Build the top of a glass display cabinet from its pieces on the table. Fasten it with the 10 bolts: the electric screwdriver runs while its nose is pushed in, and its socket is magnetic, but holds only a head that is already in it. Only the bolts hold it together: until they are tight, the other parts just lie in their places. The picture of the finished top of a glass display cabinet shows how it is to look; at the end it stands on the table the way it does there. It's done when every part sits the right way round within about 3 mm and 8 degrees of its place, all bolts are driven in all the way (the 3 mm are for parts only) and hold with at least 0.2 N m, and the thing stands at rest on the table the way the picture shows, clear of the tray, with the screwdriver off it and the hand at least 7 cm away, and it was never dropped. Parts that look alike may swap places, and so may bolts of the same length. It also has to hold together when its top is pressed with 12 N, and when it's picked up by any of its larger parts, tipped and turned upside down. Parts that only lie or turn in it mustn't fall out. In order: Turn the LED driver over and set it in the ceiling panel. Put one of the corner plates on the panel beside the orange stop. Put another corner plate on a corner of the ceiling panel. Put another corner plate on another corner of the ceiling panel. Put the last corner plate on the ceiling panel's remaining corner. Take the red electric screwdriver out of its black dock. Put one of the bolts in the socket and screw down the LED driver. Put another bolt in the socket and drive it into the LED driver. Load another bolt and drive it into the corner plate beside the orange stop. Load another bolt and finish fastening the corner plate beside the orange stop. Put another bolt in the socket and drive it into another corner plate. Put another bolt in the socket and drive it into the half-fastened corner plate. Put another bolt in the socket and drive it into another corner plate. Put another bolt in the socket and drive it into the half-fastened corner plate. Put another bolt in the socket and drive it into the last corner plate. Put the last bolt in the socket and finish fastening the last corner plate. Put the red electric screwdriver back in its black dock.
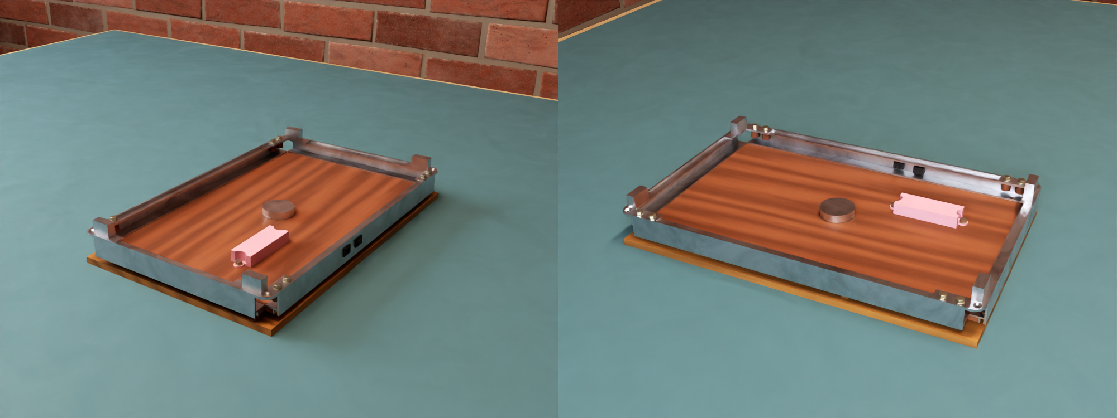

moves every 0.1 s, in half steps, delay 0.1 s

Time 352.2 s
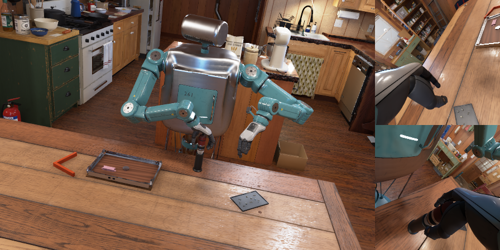C526 R543694593500600500600500510055t515512624i523582625m507582625e456668612 L581667541502600500564499577015t515474625i515432625m506457574e653638600

R504508499t500507500i500496500m500496500
R503508500499500499500t500498500i500499500m500499500
R501508499m500501500
R501508499
R501506499i500501500
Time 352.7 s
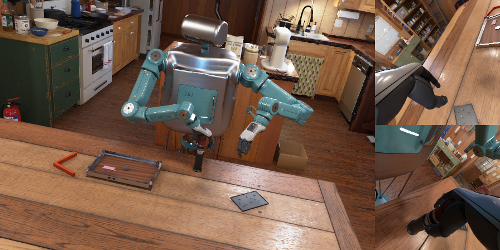C526 R544696593500600499600500510049t515515624i523579625m506579625e456668613 L581667541502600500564499577015t515474625i515432625m506457574e653638600

R500504500
R500504500
R500504500
R500504500
R500504500
